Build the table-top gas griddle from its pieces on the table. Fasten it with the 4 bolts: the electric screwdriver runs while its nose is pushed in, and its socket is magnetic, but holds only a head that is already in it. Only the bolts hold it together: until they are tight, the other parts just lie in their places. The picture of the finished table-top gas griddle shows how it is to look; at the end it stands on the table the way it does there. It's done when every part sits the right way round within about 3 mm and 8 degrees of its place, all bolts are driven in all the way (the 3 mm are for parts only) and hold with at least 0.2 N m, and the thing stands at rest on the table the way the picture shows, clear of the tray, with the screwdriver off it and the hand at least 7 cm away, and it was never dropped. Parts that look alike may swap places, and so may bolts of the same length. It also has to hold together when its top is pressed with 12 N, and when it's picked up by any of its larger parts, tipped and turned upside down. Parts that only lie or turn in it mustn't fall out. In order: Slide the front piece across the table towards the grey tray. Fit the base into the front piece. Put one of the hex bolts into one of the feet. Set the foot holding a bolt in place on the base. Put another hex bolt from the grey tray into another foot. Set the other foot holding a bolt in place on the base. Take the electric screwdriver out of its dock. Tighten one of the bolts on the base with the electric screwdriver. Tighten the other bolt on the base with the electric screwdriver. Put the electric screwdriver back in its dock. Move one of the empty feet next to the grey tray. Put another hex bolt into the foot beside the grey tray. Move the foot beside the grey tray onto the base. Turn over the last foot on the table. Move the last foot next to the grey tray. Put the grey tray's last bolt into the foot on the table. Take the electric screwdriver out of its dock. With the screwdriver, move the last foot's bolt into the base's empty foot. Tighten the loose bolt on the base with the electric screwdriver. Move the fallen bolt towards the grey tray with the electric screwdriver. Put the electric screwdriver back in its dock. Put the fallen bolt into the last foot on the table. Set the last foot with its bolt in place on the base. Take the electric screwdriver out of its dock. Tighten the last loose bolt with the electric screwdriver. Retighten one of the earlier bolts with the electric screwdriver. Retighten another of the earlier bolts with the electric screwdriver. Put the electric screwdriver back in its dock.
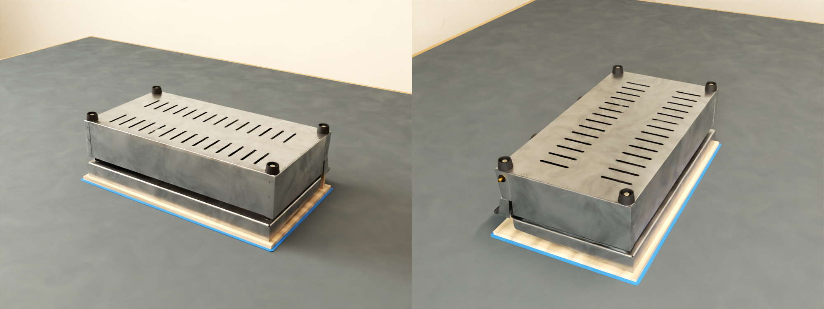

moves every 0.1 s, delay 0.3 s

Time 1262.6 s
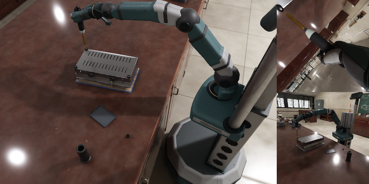C551 R418658515448519583418516445000t536565601i520536572m506535570e551634457

hold
hold
Ri501508481
hold
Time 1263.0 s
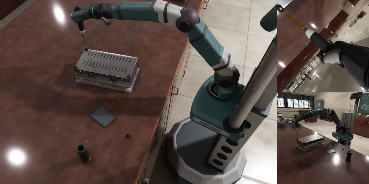C551 R418658515448519583418516445000t536565601i520536572m506535570e551634457

Rm500509483
hold
hold
hold
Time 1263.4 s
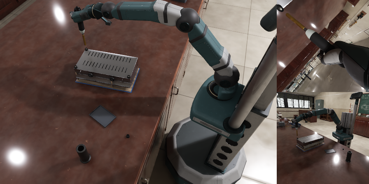C551 R418658515448519583418516445000t536565602i519536572m506535570e551634457

Ri502508481
hold
hold
hold
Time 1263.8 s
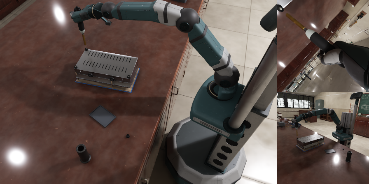C551 R418658515448519583418516445000t536565602i519536572m505535570e551634457

hold
hold
hold
Ri503507482
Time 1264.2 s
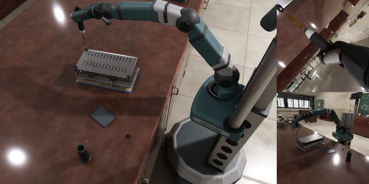C551 R418658515448519583418516445000t536565602i519536572m505535570e551634457

hold
hold
hold
hold
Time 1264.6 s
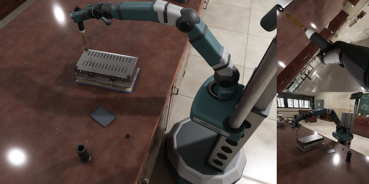C551 R418658515448519583418516445000t536565602i520536572m505535570e551634457

hold
hold
hold
Rm501510483
